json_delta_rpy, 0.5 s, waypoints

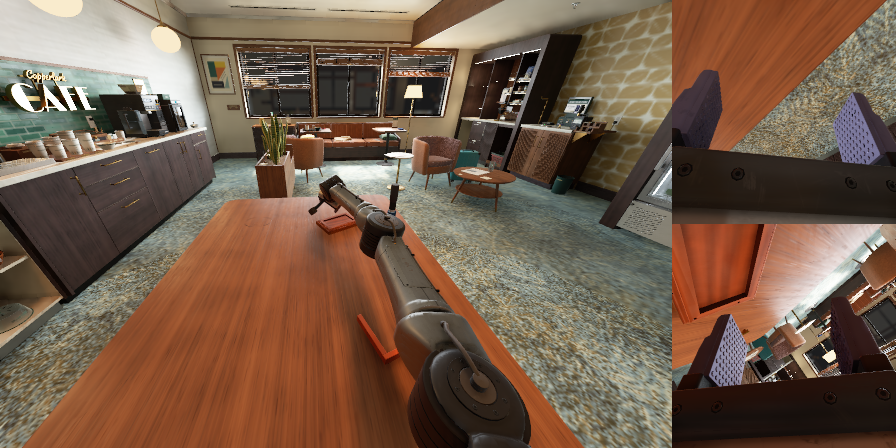R 299 -1007 129, 14 -71 -69, 84 -28 46, 70. L 560 300 139, 0 0 -100, 77 64 0, 94. Base. Head -84 29. Camera 170 -91 532, 10 -87 -48, -99 -11 0

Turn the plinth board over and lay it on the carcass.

{"right": {"position": {"x": 1.3, "y": -7.2, "z": -57.5}, "rotation": {"roll": -3.0, "pitch": -0.7, "yaw": 0.0}, "grip": 0.32}, "left": {"position": {"x": -0.3, "y": 0.5, "z": 0.2}}, "base": {"forward": -0.2, "left": -0.1, "turn_left": 0.0}}
